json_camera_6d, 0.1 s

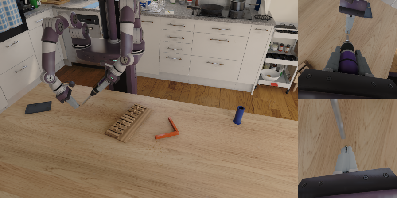R -424 39 1324, 49 68 55, 11 58 -81, 2. L -273 -69 1270, -70 62 35, -11 -58 81, 35. Base. Camera 876, 0 -81 -58
{"right": {"position": [-0.424, 0.039, 1.324], "rotation": [0.867, -0.455, -0.205, 0.111, 0.577, -0.809], "gripper": 0.002}, "left": {"position": [-0.273, -0.069, 1.270], "rotation": [-0.703, -0.529, -0.476, -0.111, -0.579, 0.808], "gripper": 0.035}, "base": [0.000, 0.000, 0.000]}

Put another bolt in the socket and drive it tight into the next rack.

{"right": {"position": [-0.419, 0.038, 1.323], "rotation": [0.867, -0.455, -0.205, 0.111, 0.577, -0.809], "gripper": 0.000}, "left": {"position": [-0.272, -0.069, 1.269], "rotation": [-0.700, -0.531, -0.477, -0.111, -0.579, 0.808], "gripper": 0.026}, "base": [0.000, 0.000, 0.000]}
